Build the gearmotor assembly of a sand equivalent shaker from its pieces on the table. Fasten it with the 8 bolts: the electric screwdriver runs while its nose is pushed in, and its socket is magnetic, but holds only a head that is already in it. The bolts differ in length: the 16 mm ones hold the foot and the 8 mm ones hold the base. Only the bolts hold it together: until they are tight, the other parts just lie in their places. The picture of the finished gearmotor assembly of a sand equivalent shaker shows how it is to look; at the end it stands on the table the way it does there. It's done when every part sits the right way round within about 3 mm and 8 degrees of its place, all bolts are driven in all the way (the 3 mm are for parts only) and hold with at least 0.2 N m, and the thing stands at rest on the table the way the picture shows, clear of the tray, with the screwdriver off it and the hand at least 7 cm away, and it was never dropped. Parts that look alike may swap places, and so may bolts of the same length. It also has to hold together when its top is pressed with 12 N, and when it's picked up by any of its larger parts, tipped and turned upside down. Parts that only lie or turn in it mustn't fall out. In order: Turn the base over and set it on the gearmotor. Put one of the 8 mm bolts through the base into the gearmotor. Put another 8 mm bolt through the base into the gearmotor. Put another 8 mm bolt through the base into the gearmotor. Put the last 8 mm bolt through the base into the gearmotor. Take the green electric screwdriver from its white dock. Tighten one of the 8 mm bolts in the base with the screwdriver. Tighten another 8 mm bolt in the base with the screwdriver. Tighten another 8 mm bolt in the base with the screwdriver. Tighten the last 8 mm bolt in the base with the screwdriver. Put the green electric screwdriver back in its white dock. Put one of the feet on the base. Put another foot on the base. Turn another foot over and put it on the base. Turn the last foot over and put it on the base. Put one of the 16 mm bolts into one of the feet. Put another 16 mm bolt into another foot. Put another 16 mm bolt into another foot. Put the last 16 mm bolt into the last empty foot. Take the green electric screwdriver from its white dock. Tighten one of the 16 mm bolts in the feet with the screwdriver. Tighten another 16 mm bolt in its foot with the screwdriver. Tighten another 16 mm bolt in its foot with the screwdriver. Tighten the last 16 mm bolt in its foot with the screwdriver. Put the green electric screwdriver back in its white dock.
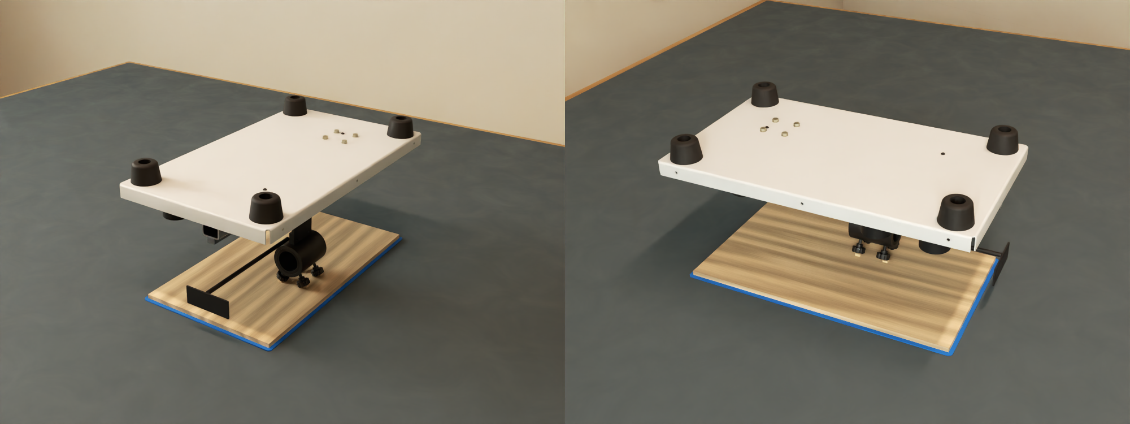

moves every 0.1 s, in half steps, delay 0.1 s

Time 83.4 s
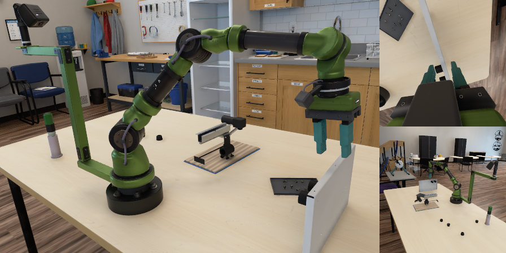C519 R578572399506600498573494432041e509517440

R502526500502494506500
R500516500e504504508
hold
hold
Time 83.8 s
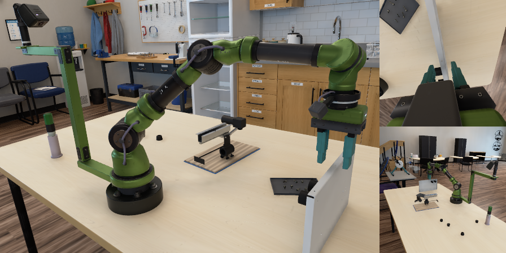C519 R579577399501600500577499436041e511519440

hold
hold
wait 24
R498508500
R498518498500500502500
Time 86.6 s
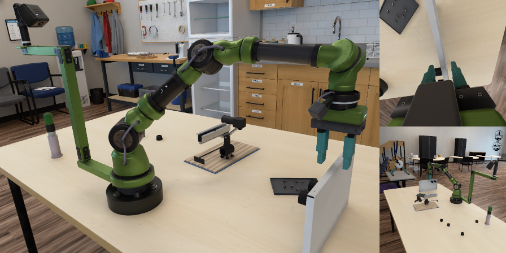C519 R578578399501600500577499436041e511519441

R500530500
R500542500
R498548500
R498548500
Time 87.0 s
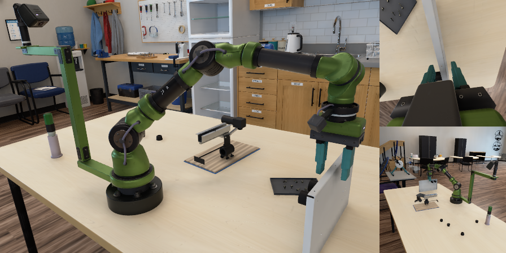C519 R578586399500600500577500436041e512520441

R500540502
R502530502
R500520500
R500512498
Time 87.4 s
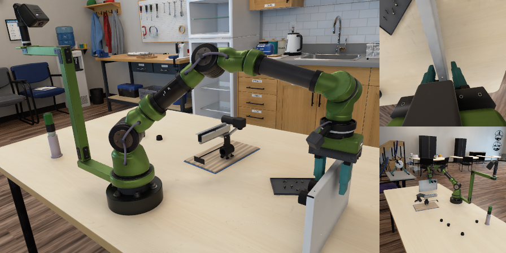C519 R578593399500600500577500436041e513522441

R500506500
hold
hold
R500500500500500500460
hold
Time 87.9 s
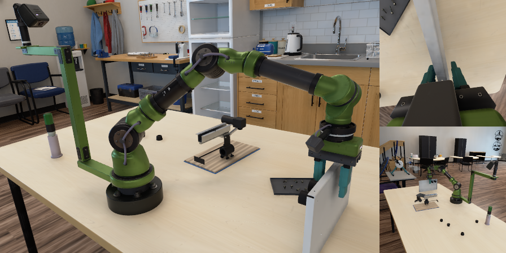C519 R578594399500600500577500436041e513522441

hold
hold
hold
hold
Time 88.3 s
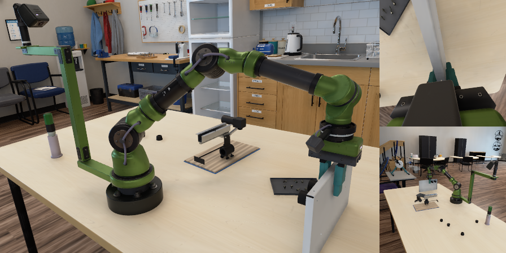C519 R578594399500600500577499436018e513522441

hold
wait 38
R498498500
R498490500
R498480502
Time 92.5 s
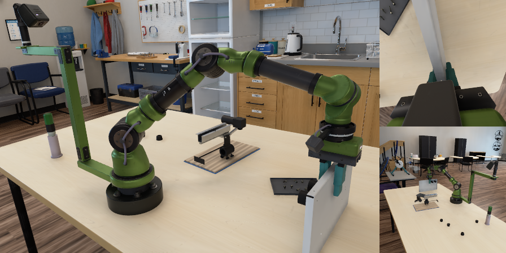C519 R578594399500600500577500436018e513522441

R496462506498500498500
R491446518494502494500
R477440541486504489500e450444558
R466444561479504485500
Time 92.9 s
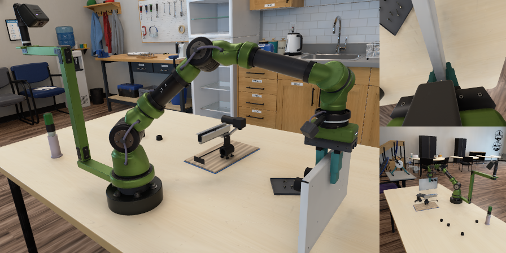C519 R574583406506600492575490434018e507514448

R459452574477504483500
R455460578477504481500
R457466578477504479500
R459470576477504479500
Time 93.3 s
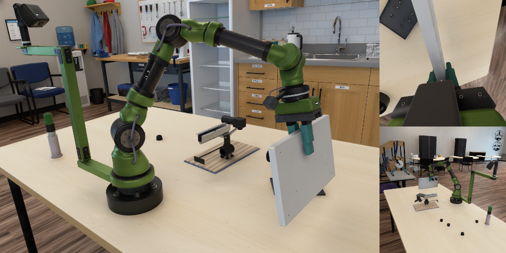C519 R566576420519595477570470435018e484500461

R463476571479502481500
R466478567481502483500
R470478561481500483500
R470480561483498483500
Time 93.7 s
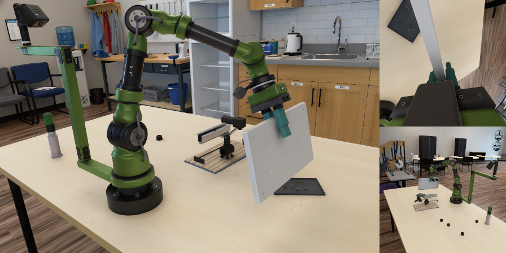C519 R558571435532587462563451440017e466494459

R468482565481498481500
R469482571479498477500
R469482577479496475500
R467484581477496473500
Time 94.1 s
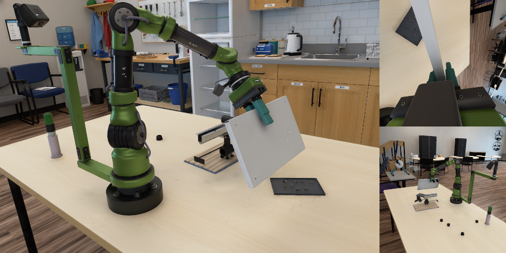C519 R551568450546574450554432450017e459493450

R467486583475496473500
R467490585475496473500
R467494585475496475500
R467498583475496475500
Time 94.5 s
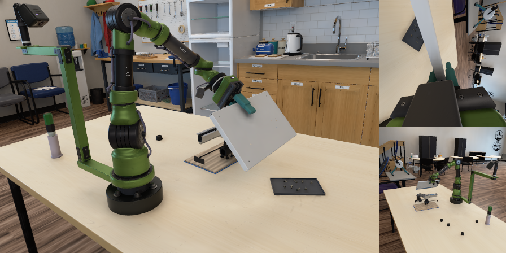C519 R543566469560552439539415466017e459494460

R467500585475498473500
R467502587475498473500e478536615
R467504589475498473500
R465504587475500473500
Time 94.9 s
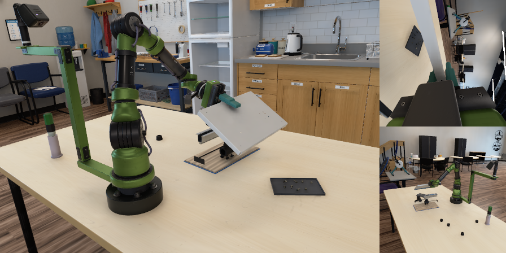C519 R535567488569526433520404483017e454501484

R463506589475500473500
R463508591475500473500
R463510591475500473500
R465512589475500473500
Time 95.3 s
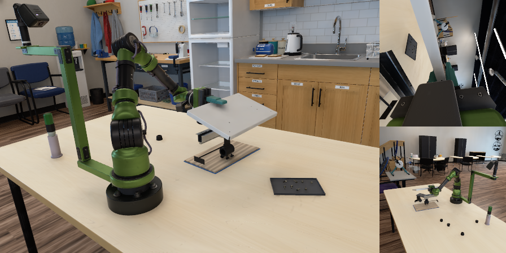C519 R527569508570499429500400501017e446518506

R467516585475500473500
R471520577479500477500
R478520559483498483500
R487520538488498488500
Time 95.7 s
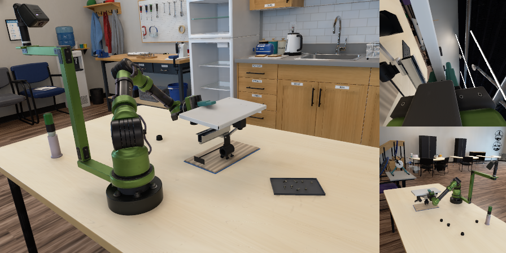C519 R520574525568477430484403516017e440539519

R497520518
R500520506496500496500
R502518500
R502512500
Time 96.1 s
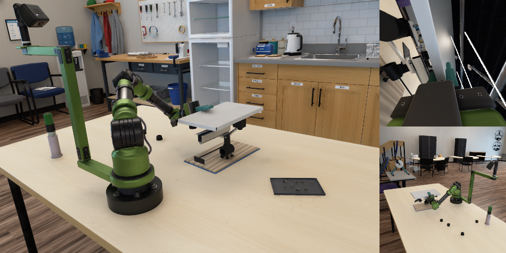C519 R519579528568473431481404519017e440546522

R502504500
hold
hold
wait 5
R500498500496500498500
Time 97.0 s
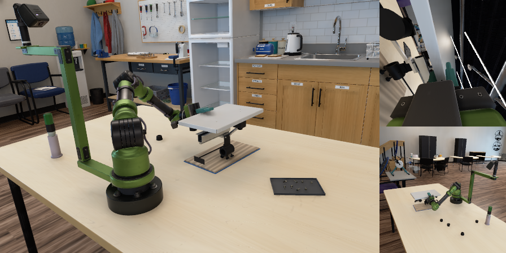C519 R519580528568473431481404519017e440546522

hold
hold
hold
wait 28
R500502498500502498500
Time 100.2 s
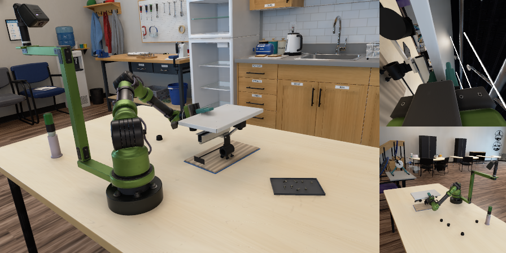C519 R519580528568473432481404520017e440547522

R500508498502504500500
R500512496502506500500
R500516496502508500500
R500516496
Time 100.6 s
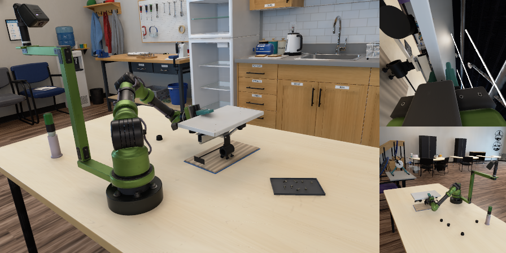C519 R519583527565475428482403518017e441549523

R500514498
R500510500
R500506500
R500502500
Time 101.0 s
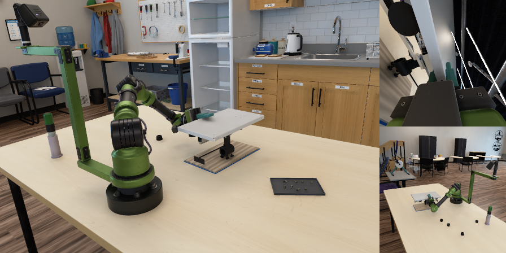C519 R519586527564475427482403517017e442551524

hold
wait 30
R500500500
R500502500498502498500
R500504500
